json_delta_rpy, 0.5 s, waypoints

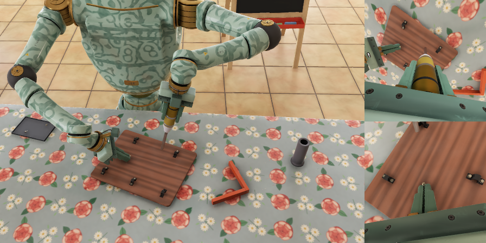R 493 33 25, -20 58 -79, 94 34 1, 2. L 445 195 190, 9 -23 -97, 1 97 -23, 37. Base. Camera 1279 308 1012, -70 -6 -71, -8 100 -1

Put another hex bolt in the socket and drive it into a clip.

{"right": {"position": {"x": -0.5, "y": 0.0, "z": -3.4}, "rotation": {"roll": -0.2, "pitch": 0.0, "yaw": 0.1}, "grip": 0.00}, "left": {"position": {"x": 2.8, "y": -31.4, "z": -20.6}, "rotation": {"roll": -23.9, "pitch": -8.7, "yaw": 1.9}, "grip": 0.24}, "base": {"forward": 0.0, "left": -0.1, "turn_left": 0.0}}
